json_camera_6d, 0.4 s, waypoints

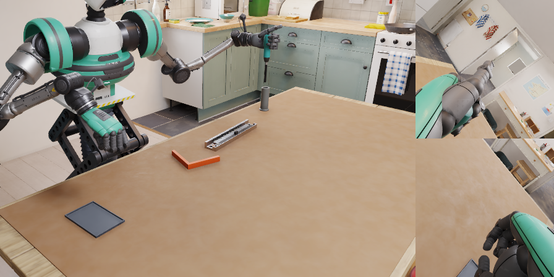R -263 44 1084, -1 92 40, 93 16 -33, 1, tips 17 35 106, 18 59 108, 6 43 74, -10 40 66, -21 39 59. L 297 -440 1740, 28 37 -88, -96 13 -25, 0, tips 65 -95 79, 21 -43 78, 5 -43 79, -11 -36 77, -29 -48 76. Base. Camera 658, 1 -91 -41
{"right": {"position": [-0.263, 0.044, 1.084], "rotation": [0.362, -0.372, 0.855, 0.932, 0.156, -0.327], "gripper": 0.001, "thumb": [0.017, 0.035, 0.106], "index": [0.018, 0.059, 0.108], "middle": [0.006, 0.043, 0.074], "ring": [-0.010, 0.040, 0.066], "little": [-0.021, 0.039, 0.059]}, "left": {"position": [0.297, -0.440, 1.740], "rotation": [-0.023, -0.919, -0.393, -0.959, 0.131, -0.251], "gripper": 0.000, "thumb": [0.065, -0.095, 0.079], "index": [0.021, -0.043, 0.078], "middle": [0.005, -0.043, 0.079], "ring": [-0.011, -0.036, 0.077], "little": [-0.029, -0.048, 0.076]}, "base": [0.000, 0.000, 0.000]}

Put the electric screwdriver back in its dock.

{"right": {"position": [-0.263, 0.044, 1.083], "rotation": [0.363, -0.367, 0.856, 0.932, 0.156, -0.328], "gripper": 0.001, "thumb": [0.017, 0.036, 0.106], "index": [0.018, 0.058, 0.108], "middle": [0.006, 0.044, 0.074], "ring": [-0.010, 0.040, 0.066], "little": [-0.021, 0.039, 0.059]}, "left": {"position": [0.305, -0.438, 1.754], "rotation": [-0.025, -0.917, -0.398, -0.943, 0.154, -0.296], "gripper": 0.000, "thumb": [0.064, -0.096, 0.080], "index": [0.021, -0.042, 0.075], "middle": [0.005, -0.044, 0.077], "ring": [-0.011, -0.038, 0.073], "little": [-0.029, -0.049, 0.076]}, "base": [0.000, 0.000, 0.000]}
